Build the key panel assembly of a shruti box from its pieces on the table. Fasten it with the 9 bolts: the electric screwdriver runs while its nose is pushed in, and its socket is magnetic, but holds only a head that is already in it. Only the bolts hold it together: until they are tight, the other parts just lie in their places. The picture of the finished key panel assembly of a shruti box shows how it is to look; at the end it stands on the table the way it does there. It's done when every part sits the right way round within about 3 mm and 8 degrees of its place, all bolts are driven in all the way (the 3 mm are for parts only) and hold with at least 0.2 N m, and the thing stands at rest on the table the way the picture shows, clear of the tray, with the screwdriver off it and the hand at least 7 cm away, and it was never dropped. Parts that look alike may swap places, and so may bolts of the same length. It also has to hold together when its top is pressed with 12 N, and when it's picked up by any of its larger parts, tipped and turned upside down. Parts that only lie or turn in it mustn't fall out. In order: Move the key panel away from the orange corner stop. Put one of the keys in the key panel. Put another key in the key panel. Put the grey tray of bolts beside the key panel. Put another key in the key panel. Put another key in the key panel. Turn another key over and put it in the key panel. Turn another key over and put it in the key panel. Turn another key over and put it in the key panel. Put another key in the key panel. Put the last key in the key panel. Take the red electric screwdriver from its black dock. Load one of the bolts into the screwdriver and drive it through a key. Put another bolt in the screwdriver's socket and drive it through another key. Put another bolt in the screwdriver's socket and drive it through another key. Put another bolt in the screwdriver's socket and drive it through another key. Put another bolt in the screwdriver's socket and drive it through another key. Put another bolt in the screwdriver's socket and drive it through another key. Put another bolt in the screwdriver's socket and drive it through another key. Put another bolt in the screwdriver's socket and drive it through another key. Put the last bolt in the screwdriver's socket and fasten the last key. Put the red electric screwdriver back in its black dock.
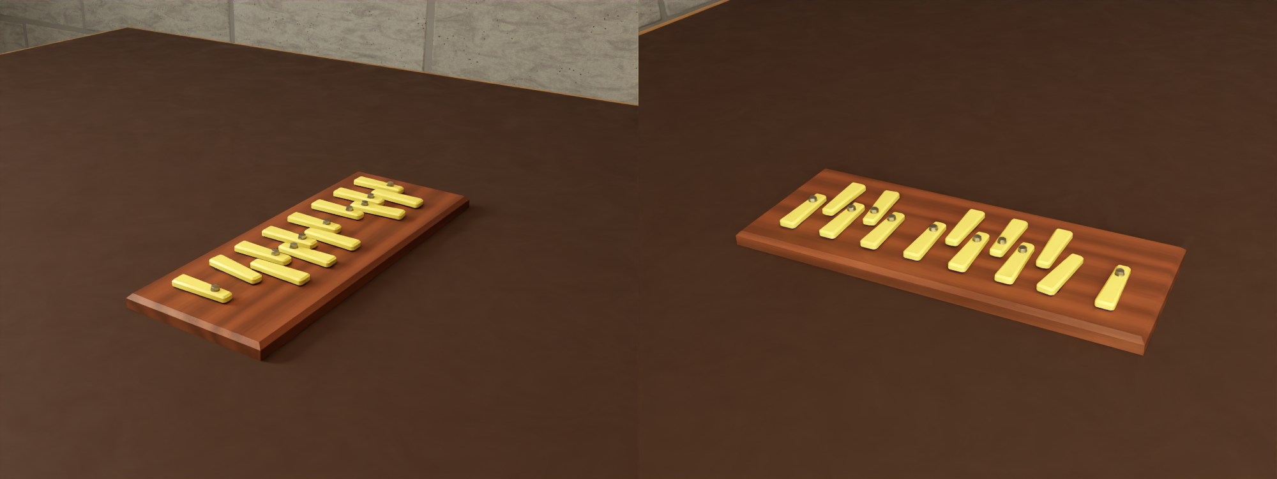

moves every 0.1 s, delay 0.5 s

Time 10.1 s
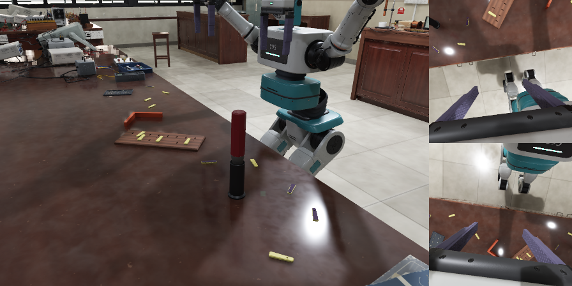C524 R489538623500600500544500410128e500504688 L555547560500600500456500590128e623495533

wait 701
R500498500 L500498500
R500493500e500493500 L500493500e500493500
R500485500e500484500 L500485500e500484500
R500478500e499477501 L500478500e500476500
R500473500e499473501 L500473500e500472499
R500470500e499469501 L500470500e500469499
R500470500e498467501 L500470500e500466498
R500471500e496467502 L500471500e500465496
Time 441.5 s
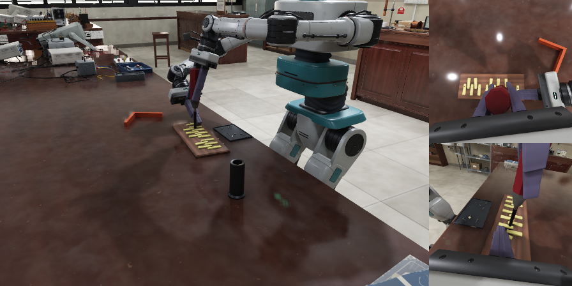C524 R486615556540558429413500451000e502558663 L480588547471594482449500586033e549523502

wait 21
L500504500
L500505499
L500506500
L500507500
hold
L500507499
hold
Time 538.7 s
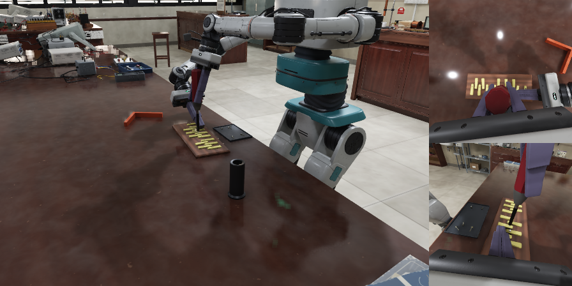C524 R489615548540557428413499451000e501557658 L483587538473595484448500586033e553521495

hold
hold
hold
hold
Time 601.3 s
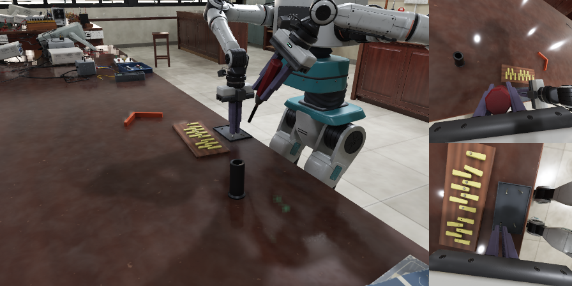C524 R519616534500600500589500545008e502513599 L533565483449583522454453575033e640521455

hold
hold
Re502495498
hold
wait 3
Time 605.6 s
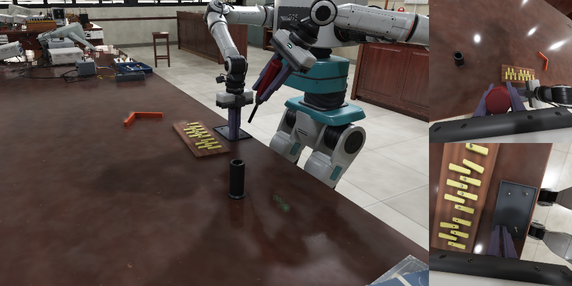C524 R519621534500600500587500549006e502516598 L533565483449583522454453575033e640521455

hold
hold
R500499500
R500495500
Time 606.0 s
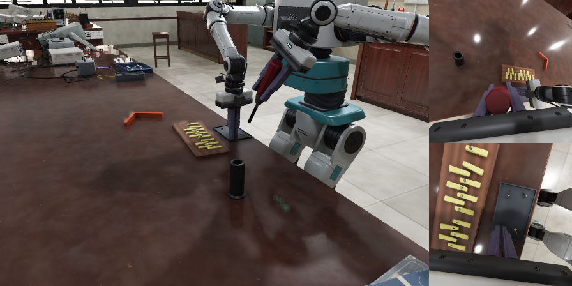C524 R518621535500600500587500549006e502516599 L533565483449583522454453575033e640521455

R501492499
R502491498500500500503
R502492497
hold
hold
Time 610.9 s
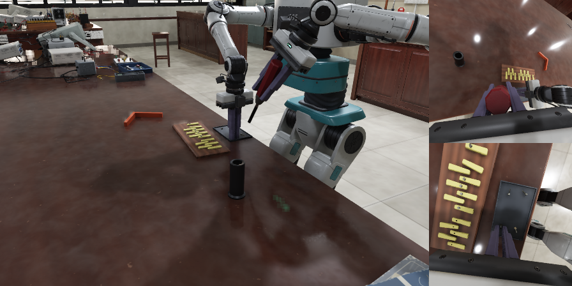C524 R519621535500600500587500550009e502516598 L533565483449583522454453575033e640521455

hold
hold
hold
hold
hold
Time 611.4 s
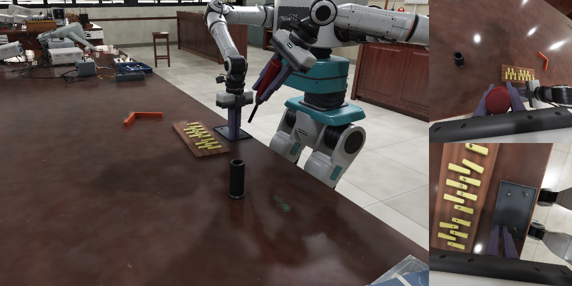C524 R519621535500600500587500550002e502516599 L533565483449583522454453575033e640521455

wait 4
R500500500
R500496500
R501491500
R500487502500495500500
R499486504501489500500
R499489505501480500500
R499493504501473501500
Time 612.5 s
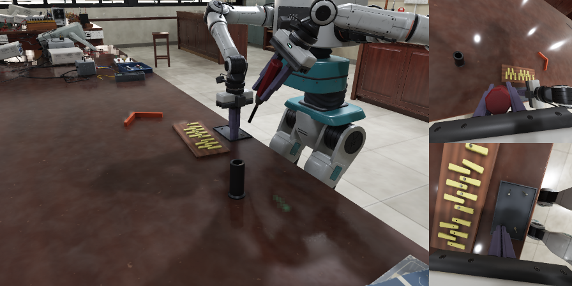C524 R519621535500600500587500550002e502516599 L533565483449583522454453575033e640521455

R499496504501469501500
R498497503501469502500
R498497504501469502500
R498497504501469501500
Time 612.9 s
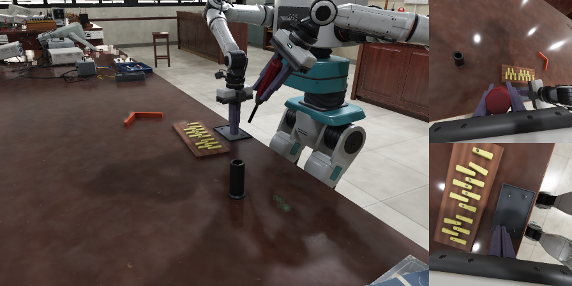C524 R519617536500600500582500557002e501513600 L533565483449583522454453575033e640521455

R498497504500468501500
R498497504500468502500
R498497503500469502500
R498497503500469501500
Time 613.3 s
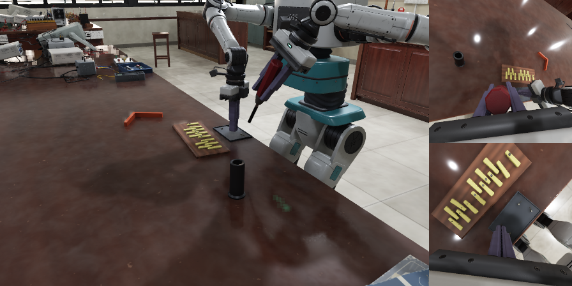C524 R518614537498600501550500586002e501512601 L533565483449583522454453575033e640521455

R498497504500469501500e497495506
R499498504499469501500
R499498504499468502500
R499499505499468501500
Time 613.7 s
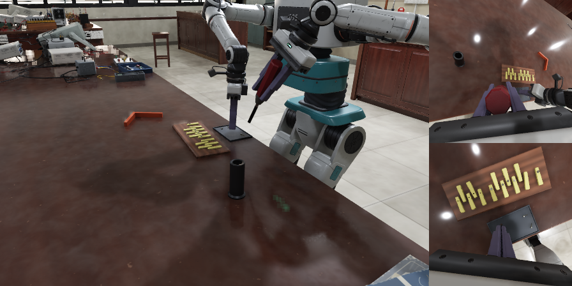C524 R517613539495600500505500600002e500511603 L533565483449583522454453575033e640521455

R498497504499469501500
R499497504499469501500
R499498503499469501500
R499499503499469501500
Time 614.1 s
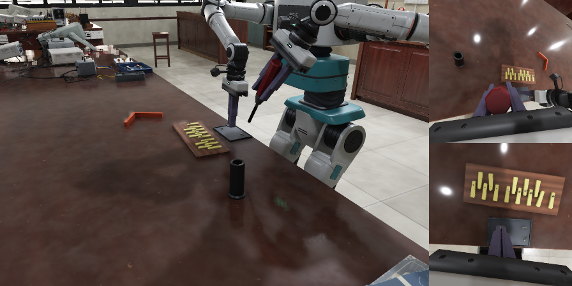C524 R517611540494600497459500591002e498510606 L533565483449583522454453575033e640520455

R499499503499468500500 L499499505
R499499503499468500500 L498500510
R500499504498468500500 L496501520
R500499504498469500500 L494502531
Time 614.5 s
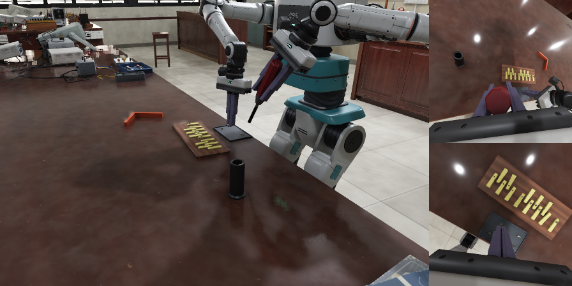C524 R516611542494600493425500566002e496510611 L533565483449583522454453575033e640520455

R499498504496471500500 L492502539
R499497504493473499500e495502522 L490502543
R499497504485479496500 L490502545
R499496505477486492500 L490502546
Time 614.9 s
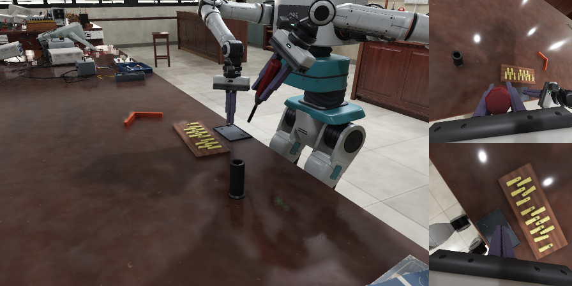C524 R516610544498599489402500518002e495511615 L533565485449583522454453575033e639520455

R500496505472490488500 L490501547
R500497505472491487500 L490502547e456499503
R499497505474491488500 L491503540
R498497505476492489500 L494506532501501500500
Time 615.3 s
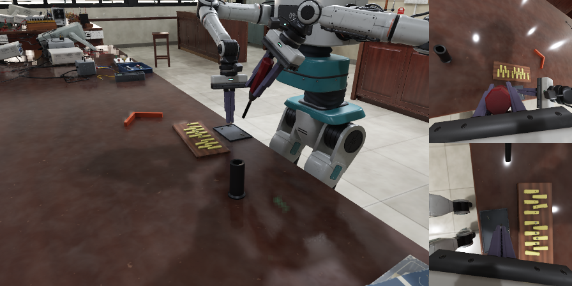C524 R515610545503599484402500479002e493512623 L530567498449583521454453575033e630522453

R498498504482494491500 L495508523
R499497502489496494500 L495510516
R500498501494497498500 L497511510
L498510506
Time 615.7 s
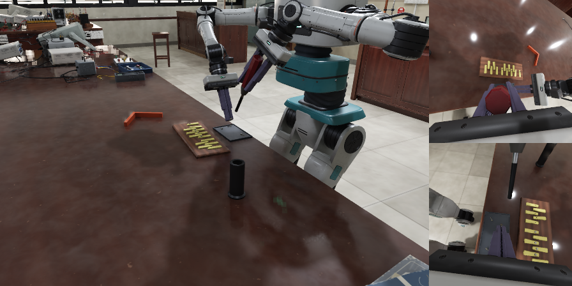C524 R515608548524583450410501457002e491523650 L524568520449583521454453575033e611523454

L499505503
hold
hold
hold
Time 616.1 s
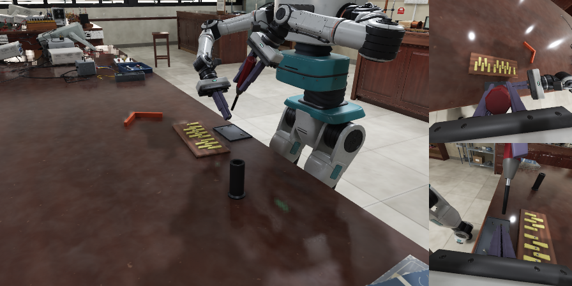C524 R514607549540563433414501449002e497538664 L522572532449583522455452575033e600525456

hold
hold
hold
hold
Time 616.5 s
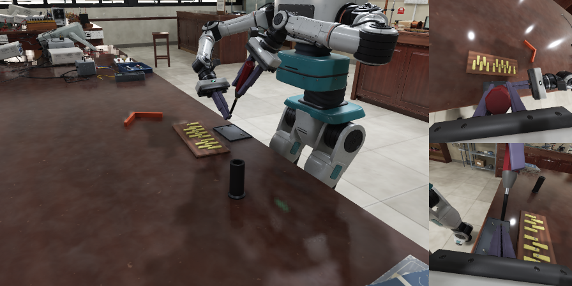C524 R514607549540562433414499448002e498539665 L521575533449583522455452575033e598527457

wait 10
L500501501
L499503503
L499503504
R500499500 L499502503
L499502502
L500501501
L500500501
L500500501
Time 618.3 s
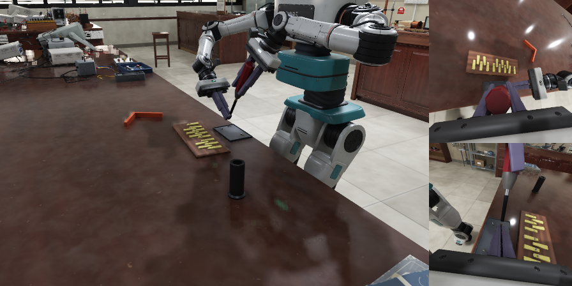C524 R514607549540562433415499448002e498539665 L521576534449583522455452575033e598527457

L500501501
hold
L501501500
hold
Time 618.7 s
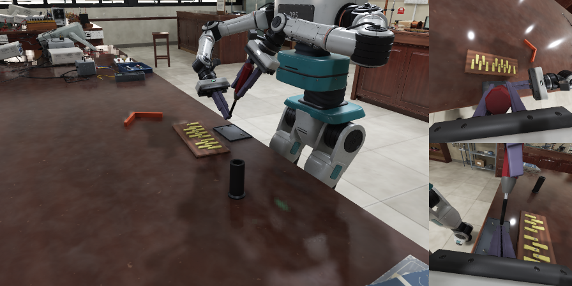C524 R514606549540562433415499448002e497539665 L520577535449583523455452575033e596528458

hold
hold
hold
hold
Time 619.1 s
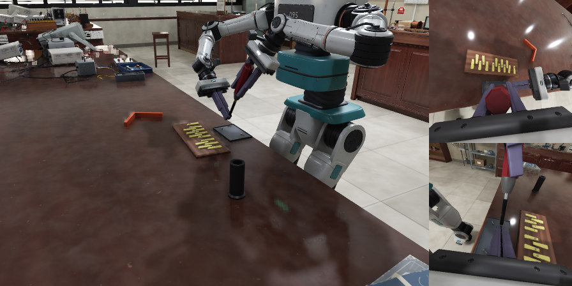C524 R514607550540562433415500448002e497538665 L520577535449583522455452575033e596528458

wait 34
L500501501
L499503502
L499504502
L499504502
L499505503
L499505503
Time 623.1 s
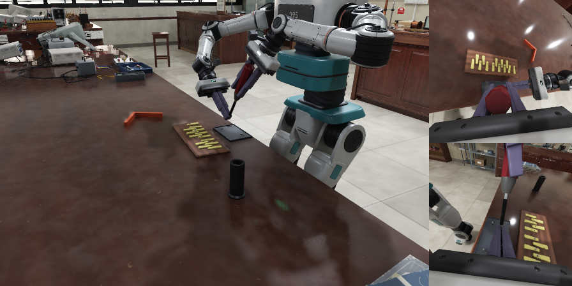C524 R514607550540562433415499448002e497538665 L520577535449583523455452575033e597528458

hold
hold
L500502501500500500500
hold
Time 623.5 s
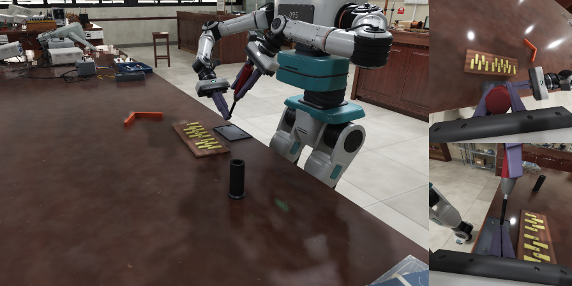C524 R514607550540563433414500448002e497538665 L520578535449583522455452575033e596529458

L500501501
L500499500
L500497500
L500497499
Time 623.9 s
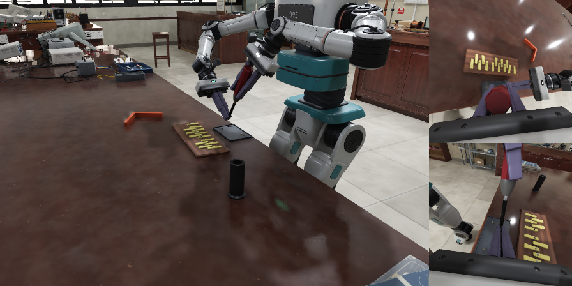C524 R514607550540563433415499448002e497538665 L520579536449583522455452575033e595529458

hold
hold
hold
hold
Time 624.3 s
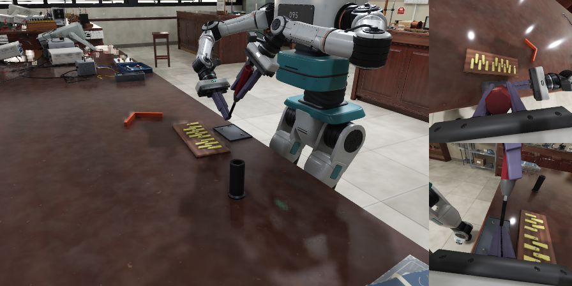C524 R514607550540563433414499448001e497538665 L520579535449583522455452575033e596529458

hold
hold
hold
hold
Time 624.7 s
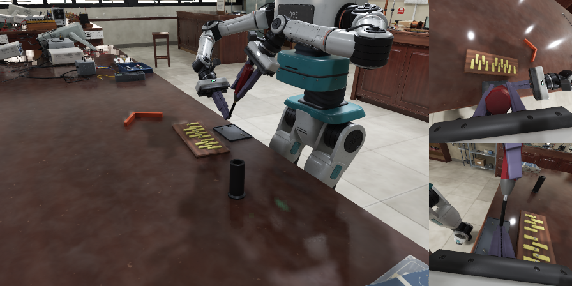C524 R514607549540562433414499448001e497538665 L520578535449583522455452575033e596529458

hold
hold
hold
R501500500500500499514
R501500500500500499512
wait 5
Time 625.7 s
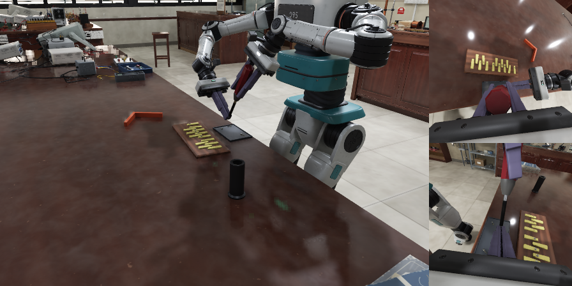C524 R514607549540562433414500448002e497538665 L520578535449583522455452575033e596529458

hold
hold
hold
hold
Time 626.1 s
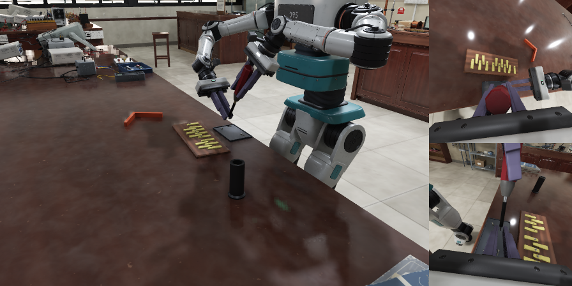C524 R515606549541562433415500448014e497539665 L520579535449583522455452575033e596529458

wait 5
L501498500
R499498502 L502494498
R498496503 L502490496
R495496502 L497488493498500498500
R493497500499500500497 L490488491495500497500
R489500493499501500507 L478494490490500495500
